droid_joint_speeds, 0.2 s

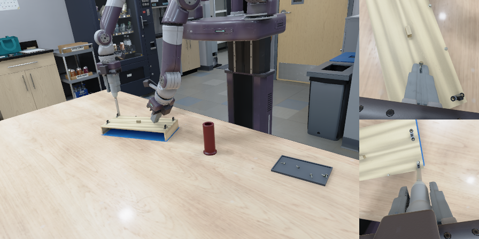R joints 14 38 53 58 2 31 -40, 478 -287 171, 1 1 -100, 42 -91 -1, 35. L joints -16 79 12 78 91 34 17, 442 -51 69, 0 -59 -81, -100 1 0, 2. Torso joints 857. Base. Camera 1031 804 487, -59 -70 -39, -73 67 -10

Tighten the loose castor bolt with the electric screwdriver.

[0.00, 0.00, 0.00, 0.00, 0.00, 0.00, 0.00, 1.00, 0.00, 0.00, 0.00, 0.00, 0.00, 0.00, 0.00, 1.00, 0.000, 0.000, 0.000, 0.00]
